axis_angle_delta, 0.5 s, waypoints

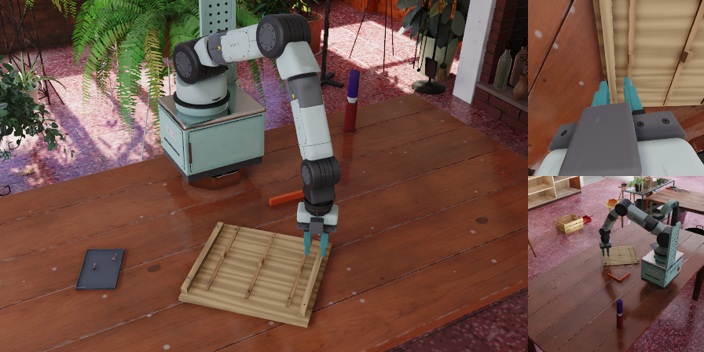R 526 32 62, 1 0 -100, -59 -80 -1, 29. Camera 1553 -698 1068, -73 42 -54, 48 88 2

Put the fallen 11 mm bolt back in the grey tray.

position: -4.8 -1.3 1.5; rotation: -0.01 -0.02 1.00 34.3; gripper: 2.2
